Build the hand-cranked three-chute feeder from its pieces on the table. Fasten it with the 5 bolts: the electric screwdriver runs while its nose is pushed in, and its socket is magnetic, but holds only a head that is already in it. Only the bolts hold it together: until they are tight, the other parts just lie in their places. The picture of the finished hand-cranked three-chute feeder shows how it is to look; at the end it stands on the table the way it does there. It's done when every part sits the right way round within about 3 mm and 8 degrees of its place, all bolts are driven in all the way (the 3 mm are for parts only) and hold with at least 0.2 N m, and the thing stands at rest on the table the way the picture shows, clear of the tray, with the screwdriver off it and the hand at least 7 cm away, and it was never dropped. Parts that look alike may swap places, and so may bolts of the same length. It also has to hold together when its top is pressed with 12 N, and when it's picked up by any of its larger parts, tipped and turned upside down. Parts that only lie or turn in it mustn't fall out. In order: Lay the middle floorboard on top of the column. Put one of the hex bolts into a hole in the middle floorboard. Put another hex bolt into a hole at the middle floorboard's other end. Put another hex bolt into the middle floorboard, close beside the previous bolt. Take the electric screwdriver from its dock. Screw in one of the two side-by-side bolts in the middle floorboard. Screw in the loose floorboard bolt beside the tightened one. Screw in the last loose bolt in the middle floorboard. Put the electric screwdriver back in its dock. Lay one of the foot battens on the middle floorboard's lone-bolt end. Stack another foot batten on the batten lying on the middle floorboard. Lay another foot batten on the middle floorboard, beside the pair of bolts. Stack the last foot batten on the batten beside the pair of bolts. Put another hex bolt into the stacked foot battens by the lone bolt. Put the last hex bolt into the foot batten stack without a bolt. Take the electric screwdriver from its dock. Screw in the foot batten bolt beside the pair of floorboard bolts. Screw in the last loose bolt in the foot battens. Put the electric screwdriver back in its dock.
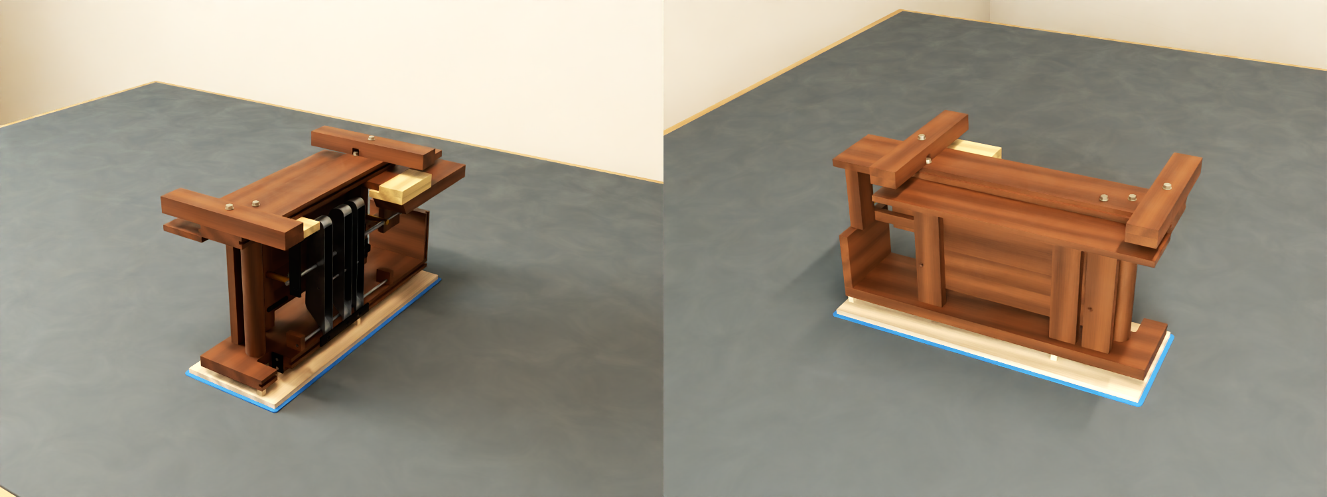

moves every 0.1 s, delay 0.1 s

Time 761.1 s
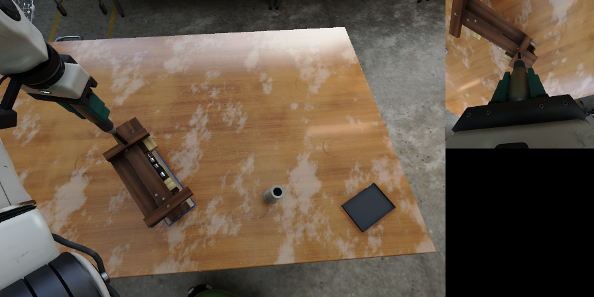C568 R432596308501600504401501515035e459559230 E520568

hold
hold
hold
hold
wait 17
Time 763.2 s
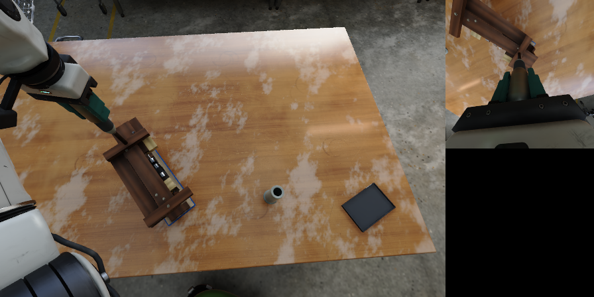C568 R432596308501600504401501515035e459559230 E520568

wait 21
R500505497
R500499496e497492501
R500491496e494486500
R500484496496501500500e492481500
R501478496496502500500e491477501
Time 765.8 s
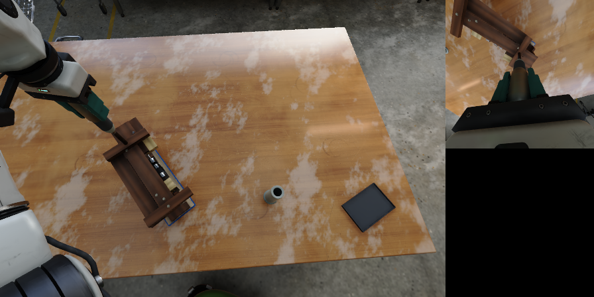C568 R432595308501600504401501515035e458558229 E520568

R505480498499504501500
R509488497500506500500e495492494
R514494497500509500500e495495492
R517497496500512500500e495496490
